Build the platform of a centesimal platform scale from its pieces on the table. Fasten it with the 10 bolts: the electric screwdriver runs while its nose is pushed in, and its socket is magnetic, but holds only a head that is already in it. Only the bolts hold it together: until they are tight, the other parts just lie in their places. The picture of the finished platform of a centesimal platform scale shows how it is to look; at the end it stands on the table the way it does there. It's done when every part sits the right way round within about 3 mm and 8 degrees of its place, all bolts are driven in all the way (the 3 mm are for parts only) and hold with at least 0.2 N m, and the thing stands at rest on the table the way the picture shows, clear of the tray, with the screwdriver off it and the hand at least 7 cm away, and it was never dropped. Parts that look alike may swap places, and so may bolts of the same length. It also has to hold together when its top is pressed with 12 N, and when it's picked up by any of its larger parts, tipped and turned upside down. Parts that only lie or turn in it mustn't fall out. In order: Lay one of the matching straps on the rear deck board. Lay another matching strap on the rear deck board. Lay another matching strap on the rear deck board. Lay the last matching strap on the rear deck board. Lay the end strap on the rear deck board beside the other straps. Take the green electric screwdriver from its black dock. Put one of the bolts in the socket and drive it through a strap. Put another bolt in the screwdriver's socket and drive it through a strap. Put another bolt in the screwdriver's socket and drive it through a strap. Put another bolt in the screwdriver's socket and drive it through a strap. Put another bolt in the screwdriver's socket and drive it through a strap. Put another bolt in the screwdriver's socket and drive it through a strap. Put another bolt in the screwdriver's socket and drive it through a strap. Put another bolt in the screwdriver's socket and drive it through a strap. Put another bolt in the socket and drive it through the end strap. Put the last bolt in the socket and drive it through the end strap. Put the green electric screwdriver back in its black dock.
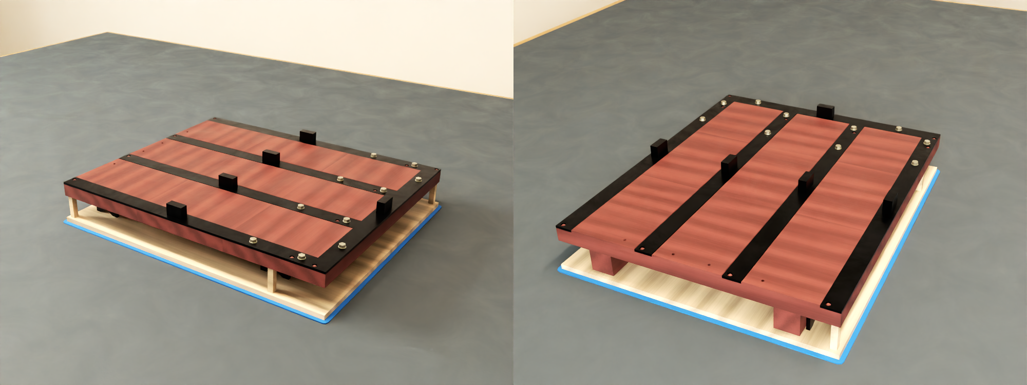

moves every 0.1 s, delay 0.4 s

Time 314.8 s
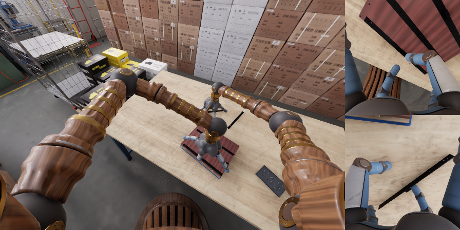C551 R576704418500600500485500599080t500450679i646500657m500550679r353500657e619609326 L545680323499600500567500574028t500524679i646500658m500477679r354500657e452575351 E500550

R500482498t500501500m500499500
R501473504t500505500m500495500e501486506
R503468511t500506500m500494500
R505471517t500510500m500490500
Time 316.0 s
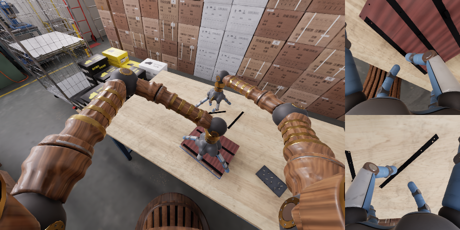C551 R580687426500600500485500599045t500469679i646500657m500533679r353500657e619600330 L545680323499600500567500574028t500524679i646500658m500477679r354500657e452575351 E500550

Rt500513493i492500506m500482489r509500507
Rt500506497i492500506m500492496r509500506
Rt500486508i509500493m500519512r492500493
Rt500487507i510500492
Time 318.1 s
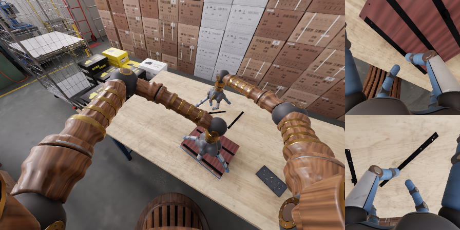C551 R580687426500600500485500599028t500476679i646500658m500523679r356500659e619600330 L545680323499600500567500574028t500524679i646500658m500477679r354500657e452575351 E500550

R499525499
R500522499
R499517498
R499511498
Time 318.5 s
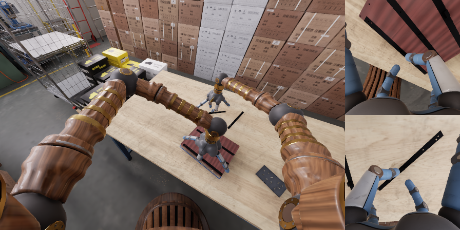C551 R581695427500600500485500599028t500476679i646500658m500523679r356500659e617602331 L545680323499600500567500574028t500524679i646500658m500477679r354500657e452575351 E500550

R499505498
hold
hold
Rt500502500m500499500r498500498
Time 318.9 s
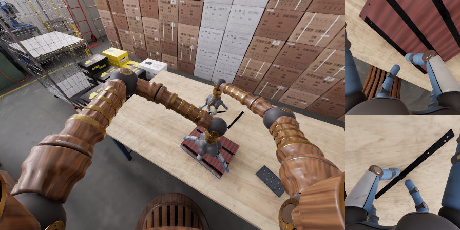C551 R581705427500600500485500599028t500476679i646500658m500523679r356500659e613608330 L545680323499600500567500574028t500524679i646500658m500477679r354500657e452575351 E500550

Rt500505500m500496500
Rt500505500
Rt500506499m500495500
Rt500506500m500495500
Rt500505500m500495500
Rt500505500m500495500
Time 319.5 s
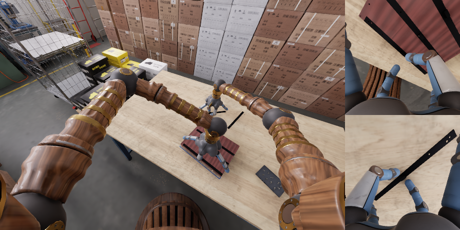C551 R581705426500600500485500599025t500478679i646500658m500522679r356500660e613608330 L545680323499600500567500574028t500524679i646500658m500477679r354500657e452575351 E500550

Rt500506500m500495500
Rt500506500m500495500
Rt500506499m500494499
Rt500504497m500495497r498500498
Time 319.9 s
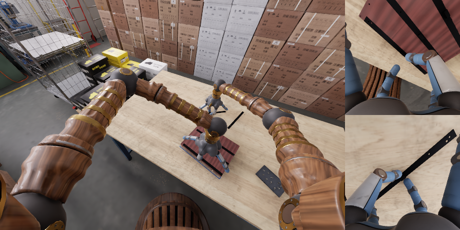C551 R581705426500600500485500599012t500485679i646500658m500516679r357500660e613608330 L545680323499600500567500574028t500524679i646500658m500477679r354500657e452575351 E500550

Rt500507495i497500503m500490493r501500500
Rt500511493i493500506m500485490r505500504
Rt500511493i493500506r507500506
Ri492500506r506500505
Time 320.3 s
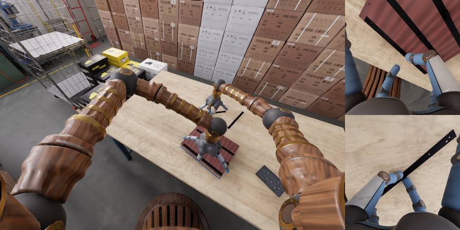C551 R581705427500600500485500599005t500489680i646500658m500513680r357500660e613608331 L545680323499600500567500574028t500524679i646500658m500477679r354500657e452575351 E500550

Ri492500506r505500503
Rt500510494i492500506r504500503
Ri492500505r502500501
Ri492500505r499500499
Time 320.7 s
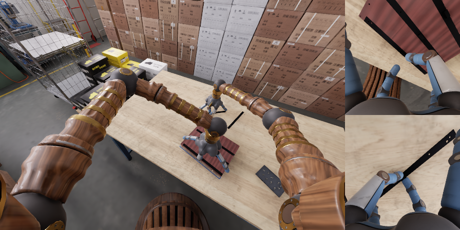C551 R581705426500600500485500599003t500490679i640500663m500512678r364500666e613608330 L545680323499600500567500574028t500524679i646500658m500477679r354500657e452575351 E500550

Ri494500504
Ri493500504r503500502
Ri495500503r505500503
Ri498500501
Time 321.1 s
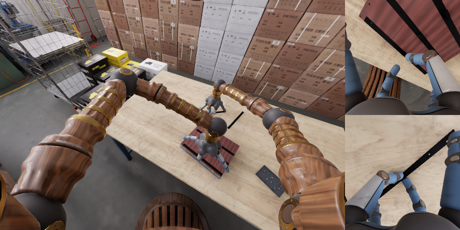C551 R581705426500600500485500599003t500490679i631500669m500512678r371500671e613608330 L545680323499600500567500574028t500524679i646500658m500477679r354500657e452575351 E500550

R499494499i498500501r502500501e497495504 L497494500500499500500
R500484500r502500501 L494484500
R500474495500502500500r502500501 L483481503500497500500
R500469486500505500500i499500500 L466488507500494500500
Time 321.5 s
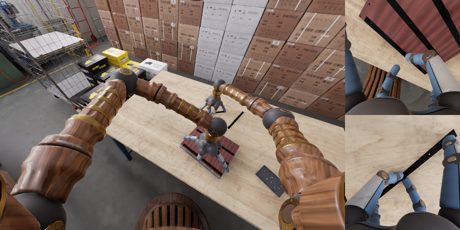C551 R581705426500600500485500599003t500490679i622500675m500512678r374500673e613608330 L545680323499600500567500574028t500524679i646500658m500477679r354500657e452575351 E500550

R501473474500509500500i499500500r502500501e525494486 L455493510500491500500e453492502
R501483461500514500500i498500500r502500501 L451495511500490500500
R502490455499517501500i497500501 L450495512500491500500e449492496
R503491454499518501500i496500502r502500501 L451496512499491500500
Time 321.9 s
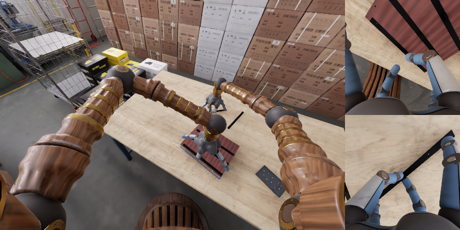C551 R581698425500600500487500599003t500490679i621500675m500512678r377500674e619604328 L539674324499600500564500577028t500524679i646500658m500477679r354500657e442571352 E500550

R502491455499518501500 L451498512499490501500
R502494454499517500500e524513473 L450499512500490501500e452493489
R503492454499517500500r502500500 L450497513500491501500
R504491452498518500500e520510470 L450498512500491501500
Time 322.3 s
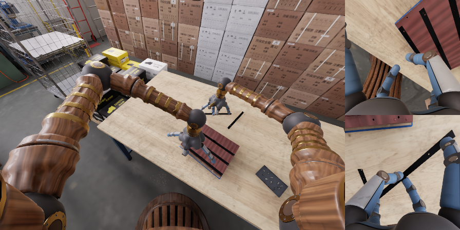C551 R582693411501600501506499600003t500490679i618500676m500512678r378500675e630606319 L521673329500600500554500584028t500524679i646500658m500476679r354500657e425569351 E500550

R504491453498518501500r502500501 L450498512500490501500
R504493454499517501500r504500501e515509468 L449498511500490501500e454490478
R504497460499516500500 L449497511500491500500
R501504469498515500500 L450498512500491500500
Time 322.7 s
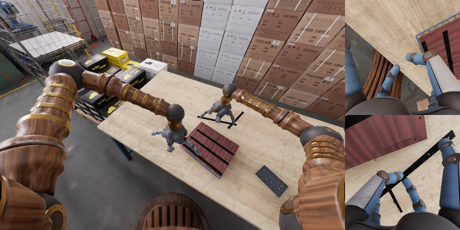C551 R584688391501600502532498595003t500490679i616500677m500512678r380500676e642609304 L499671334500600500541500591028t500524679i646500657m500476679r354500657e402565346 E500550

R500511479498512500500 L450499512500490501500e461491473
R500513491499508500500 L450498512500490501500
R499510497499505500500 L450498512500490501500
R499504499 L450498512500491500500e468490469
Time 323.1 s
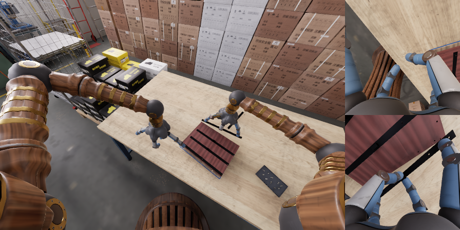C551 R586686371500600501558499581003t500490679i616500677m500512678r385500677e650615287 L475671341500600500525500597028t500524679i646500657m500476679r354500657e376560332 E500550

L450498512500491500500
L451497513500490501500
L451498513500490501500
R500499499 L449498513501491500500e479493471
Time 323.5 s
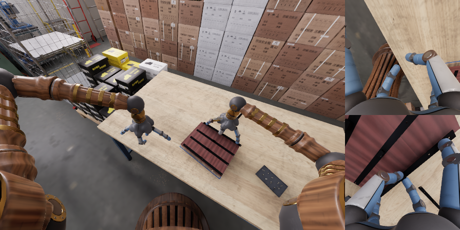C551 R586691367500600500567500574003t500490679i616500677m500512678r385500677e650618285 L455670346500600500511501599028t500524679i646500657m500476679r354500657e363557322 E500550

L449498512501491500500
L450499511500490501500
L451499510500490501500e487498476
L452497512500491501500
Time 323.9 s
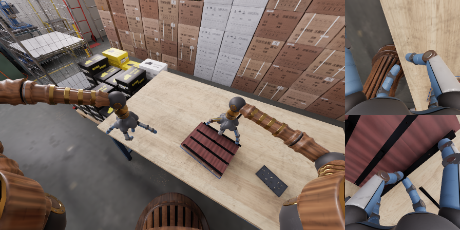C551 R586691367500600500567500574003t500490679i616500677m500512678r385500677e650619285 L434670352500600499497501600028t500524679i646500657m500476679r354500657e351554307 E500550

L457496511500492500500e491498482
L464497508501493500500
L472499506501494501500
L478499505500495501500
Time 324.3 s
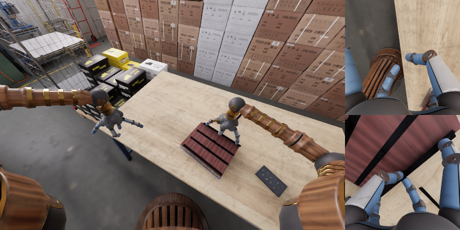C551 R586691367500600500567500574003t500490679i616500677m500512678r385500677e650619285 L409669358500600499480501598028t500524679i646500657m500476679r354500657e342551292 E500550

L485499504500497501500
hold
hold
hold
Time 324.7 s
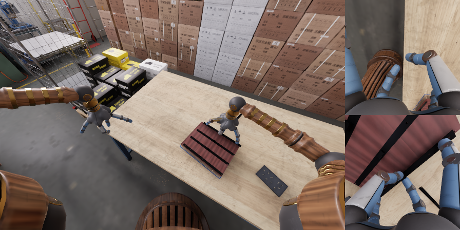C551 R586691367500600500567500574003t500490679i616500677m500512678r385500677e650618285 L395668361500600499471500596028t500524679i646500657m500476679r354500657e339551286 E500550

hold
L500499499
hold
hold
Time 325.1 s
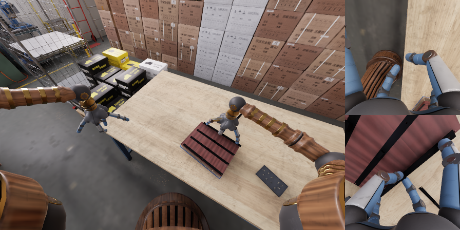C551 R586691367500600500567500574003t500490679i616500677m500512678r385500677e650618285 L391668362499600499469500595028t500524679i646500657m500476679r354500657e339551285 E500550

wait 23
Rt500510495
hold
Rm500485491
Rt500510494
hold
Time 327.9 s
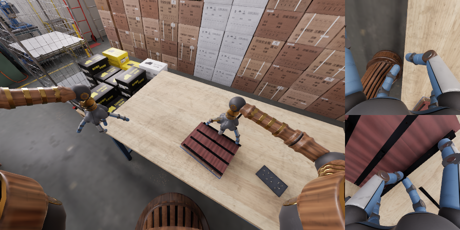C551 R586691367500600500567500574003t500490679i616500677m500512678r385500677e650618285 L391668362499600499469500595028t500524679i646500657m500476679r354500657e339551285 E500550

hold
hold
hold
hold
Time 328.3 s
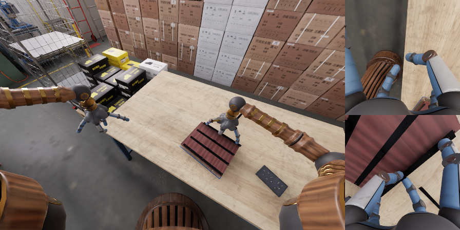C551 R586691367500600500567500574003t500490679i616500677m500512678r385500677e650618285 L391668362499600499469500595028t500524679i646500657m500476679r354500657e339551285 E500550

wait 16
R500500499
R499503501
R499505502500499500500
R499506501
R500504500
R500502499e500498502
Rt500506497m500490495
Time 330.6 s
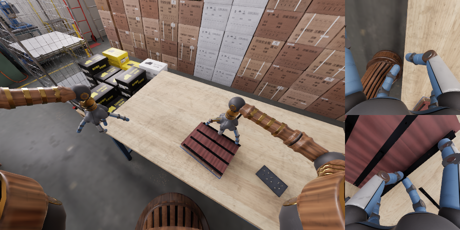C551 R586692368500600500567500574003t500490679i616500677m500512678r385500677e650619285 L391668362499600499469500595028t500524679i646500657m500476679r354500657e339551285 E500550

Rt500501499m500498499
Rt500499500m500501500
Rt500498500m500501499
Rt500498500m500501499
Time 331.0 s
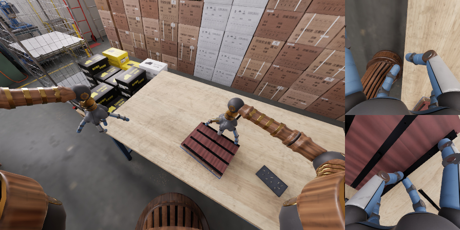C551 R586694368500600500566500575003t500490679i616500677m500512678r385500677e649619286 L391668362499600499469500595028t500524679i646500657m500476679r354500657e339551285 E500550

hold
Rt500495500i504500498m500502499r496500498
Rt500495500m500502500
Rt500495500m500501500
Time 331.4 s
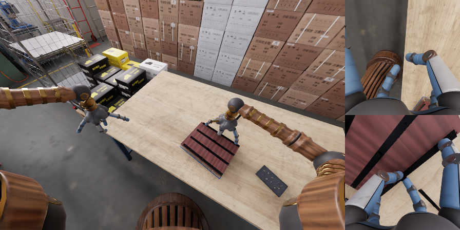C551 R586694368500600500566500575006t500489679i616500677m500515679r385500677e649619286 L391668362499600499469500595028t500524679i646500657m500476679r354500657e339551285 E500550

Rt500499501
Rm500499500
R499499498
hold
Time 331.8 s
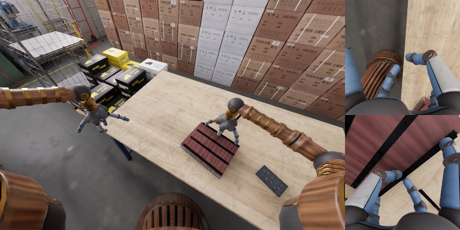C551 R586694368500600500566500575013t500484678i619500676m500516678r382500675e649619286 L391668362499600499469500595028t500524679i646500657m500476679r354500657e339551285 E500550

R498500498
R498500497
R498500497
Rt500499500
R499500498m500499500
